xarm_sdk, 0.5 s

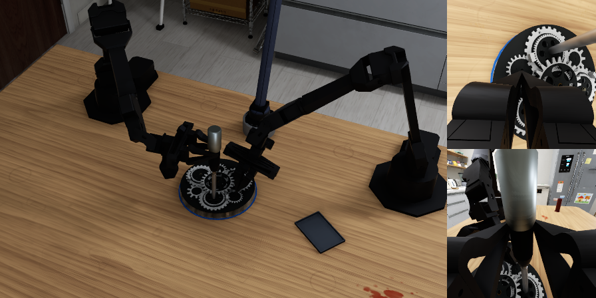R 326 8 190, -16 98 -6, 98 17 6, 29. L 291 57 44, 41 -23 -88, -4 -97 23, 0. Camera 1323 502 1231, -66 -31 -68, -41 91 -1
right.set_servo_cartesian([325.9, 7.5, 190.0, 133.5, -85.3, 146.1])
right.set_gripper_position(373)
left.set_servo_cartesian([291.3, 57.2, 44.2, 165.2, -24.0, 3.6])
left.set_gripper_position(0)

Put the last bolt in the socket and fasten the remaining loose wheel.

right.set_servo_cartesian([325.9, 7.4, 190.1, 133.3, -85.4, 146.2])
right.set_gripper_position(234)
